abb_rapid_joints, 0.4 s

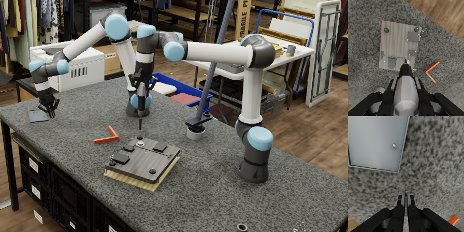R joints -38 20 109 113 84 -119, 541 -593 60, -13 23 -96, -97 15 17, 2. L joints 39 7 81 89 90 69, 404 -25 360, 1 0 -100, 50 -87 1, 32. Camera 1482 1122 1032, -67 -59 -44, -69 72 9
T_ROB_R: MoveAbsJ [-37.7,20.1,108.5,113.4,84.2,-118.8], vmax, fine, tool0;
T_ROB_R: g_MoveTo 2.1;
T_ROB_L: MoveAbsJ [38.5,7.0,81.0,88.7,90.0,68.6], vmax, fine, tool0;
T_ROB_L: g_MoveTo 32.2;

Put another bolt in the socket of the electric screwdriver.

T_ROB_R: MoveAbsJ [-32.6,18.0,109.7,102.9,78.5,-91.7], vmax, fine, tool0;
T_ROB_R: g_MoveTo 0.0;
T_ROB_L: MoveAbsJ [38.1,6.9,80.7,88.3,90.2,68.1], vmax, fine, tool0;
T_ROB_L: g_MoveTo 22.4;
